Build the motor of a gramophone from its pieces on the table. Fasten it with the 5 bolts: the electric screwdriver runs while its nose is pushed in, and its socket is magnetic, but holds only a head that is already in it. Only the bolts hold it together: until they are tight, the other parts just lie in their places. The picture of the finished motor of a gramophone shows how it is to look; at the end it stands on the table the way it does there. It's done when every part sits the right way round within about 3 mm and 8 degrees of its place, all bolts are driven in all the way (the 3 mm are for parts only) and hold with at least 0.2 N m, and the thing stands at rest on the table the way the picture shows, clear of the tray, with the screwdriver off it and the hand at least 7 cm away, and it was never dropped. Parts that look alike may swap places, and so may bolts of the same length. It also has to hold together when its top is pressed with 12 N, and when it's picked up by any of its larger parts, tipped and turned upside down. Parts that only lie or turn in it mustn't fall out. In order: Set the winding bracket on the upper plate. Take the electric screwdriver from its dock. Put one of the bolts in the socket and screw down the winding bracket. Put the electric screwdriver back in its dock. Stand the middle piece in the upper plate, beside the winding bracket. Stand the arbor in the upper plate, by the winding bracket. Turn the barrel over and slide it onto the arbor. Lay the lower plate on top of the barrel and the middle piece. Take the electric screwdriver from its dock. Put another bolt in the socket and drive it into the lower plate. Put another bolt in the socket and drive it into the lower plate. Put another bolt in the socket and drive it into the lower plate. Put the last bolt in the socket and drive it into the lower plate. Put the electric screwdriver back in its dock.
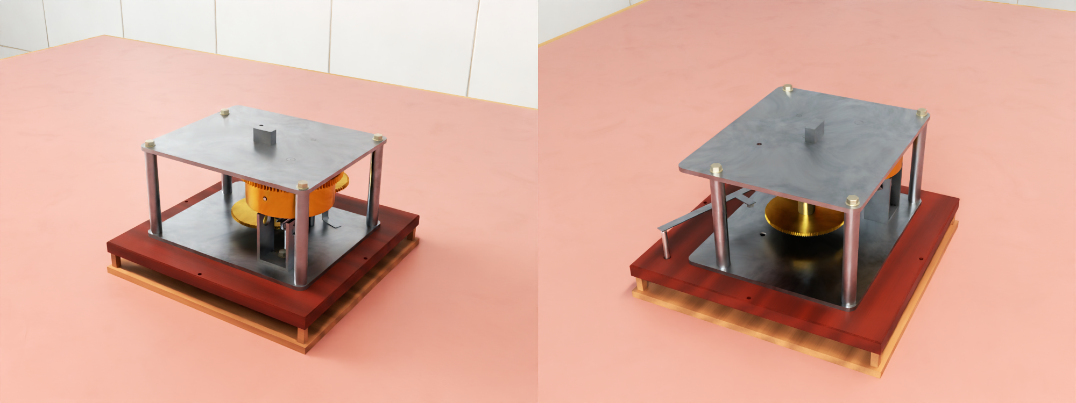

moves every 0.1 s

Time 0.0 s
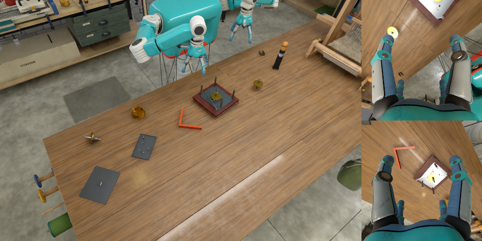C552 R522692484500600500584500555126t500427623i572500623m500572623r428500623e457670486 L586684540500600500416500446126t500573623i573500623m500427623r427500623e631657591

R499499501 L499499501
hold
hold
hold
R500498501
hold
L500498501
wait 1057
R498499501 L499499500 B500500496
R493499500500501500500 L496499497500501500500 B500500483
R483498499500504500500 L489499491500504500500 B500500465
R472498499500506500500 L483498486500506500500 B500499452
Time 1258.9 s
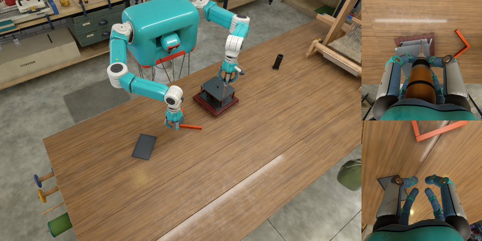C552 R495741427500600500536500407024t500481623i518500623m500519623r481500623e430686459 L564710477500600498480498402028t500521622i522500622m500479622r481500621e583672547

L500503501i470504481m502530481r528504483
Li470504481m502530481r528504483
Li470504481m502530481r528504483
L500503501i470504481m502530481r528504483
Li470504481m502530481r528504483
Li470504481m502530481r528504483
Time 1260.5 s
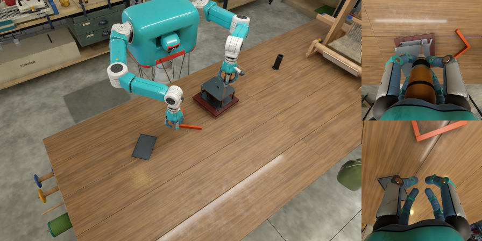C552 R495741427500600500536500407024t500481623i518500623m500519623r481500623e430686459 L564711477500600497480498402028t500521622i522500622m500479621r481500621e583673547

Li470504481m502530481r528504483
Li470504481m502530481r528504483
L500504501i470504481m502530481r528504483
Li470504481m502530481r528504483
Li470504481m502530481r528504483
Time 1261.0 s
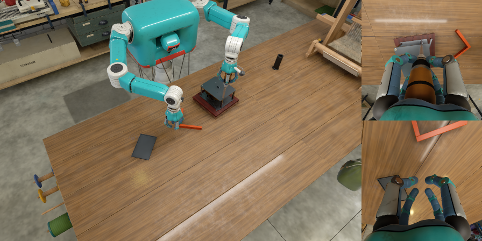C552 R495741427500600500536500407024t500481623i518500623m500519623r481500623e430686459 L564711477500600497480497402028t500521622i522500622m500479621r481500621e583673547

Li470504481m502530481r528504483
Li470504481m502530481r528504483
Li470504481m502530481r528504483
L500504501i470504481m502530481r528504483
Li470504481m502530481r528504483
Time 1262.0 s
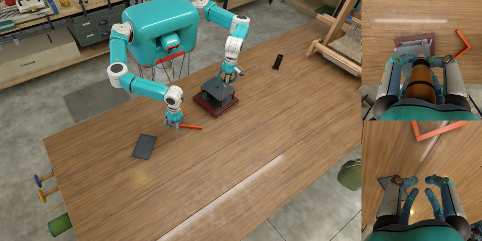C552 R495741427500600500536500407024t500481623i518500623m500519623r481500623e430686459 L564711477500600497480498402028t500521622i522500622m500479621r481500621e583673547

L500504501i470504481m502530481r528504483
Li470504481m502530481r528504483
Li470504481m502530481r528504483
Li469504481m502530481r528504483
Li469504481m502530481r528504483
Li469504481m502530481r528504483
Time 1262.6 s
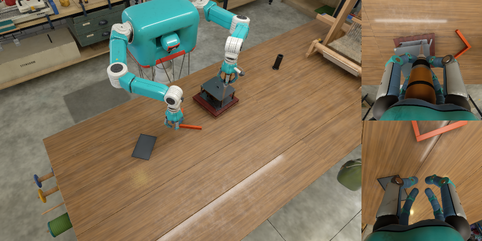C552 R495741427500600500536500407024t500481623i518500623m500519623r481500623e430686459 L563712477500600497480497402028t500521622i522500622m500479621r481500621e583673547

Li470504481m502530481r528504483
Li470504481m502530481r528504483
Li469504481m502530481r528504483e501484503
Re499500500 Li469504481m502530481r528504483
Li469504481m502530481r528504483e500496501
Li469504480m502530480r528504482
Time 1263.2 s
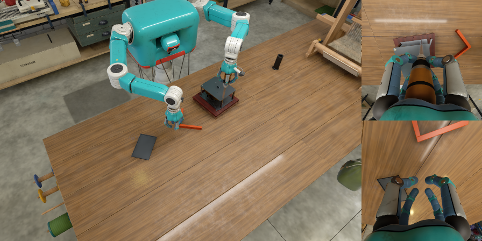C552 R495741427500600500536500407024t500481623i518500623m500519623r481500623e430687459 L563712477500600497480497402028t500521622i522500622m500479621r481500621e584669548

L501502500t500480489i469504481m502530481r528504482
R500496501 Li470504481m502530481r528504482
Lt500479489i469504481m502530481r528504483
Li469504481m502530481r528504483
Li469504481m502530481r528504483
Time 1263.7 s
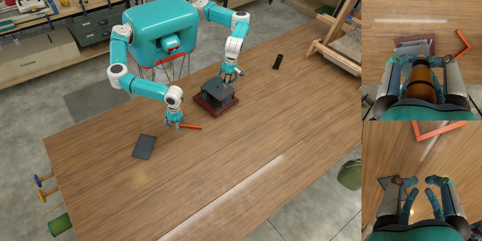C552 R495741427500600500536500407024t500481623i518500623m500519623r481500623e430686459 L564712477500600497480497402028t500521622i522500622m500479621r481500621e584669548

Li469504481m502530481r528504483
Li469504480m502530481r528504482
Li469504480m502530481r528504482
Li469504480m502530481r528504482
Lt500479488i469504480m502530481r528504482
L500501501i469504480m502530481r528504482
L500495501i469504480m502530481r528504482
L500488501i469504480m502530481r528504482
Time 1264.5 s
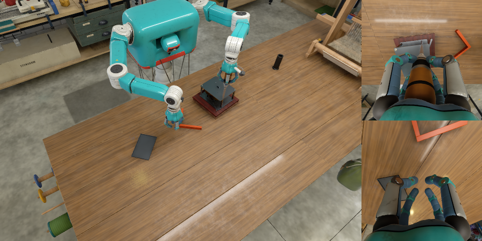C552 R495741427500600500536500407024t500481623i518500623m500519623r481500623e430687459 L564711477500600498480498402028t500521622i522500622m500479621r481500621e583668548

L500481501i469504480m502530481r528504482
L499475501i469504480m502530480r528504482
L498479501i469504480m502530480r528504482
L499486501i469504480m502530480r528504482
L499492501i469504480m502530481r528504482
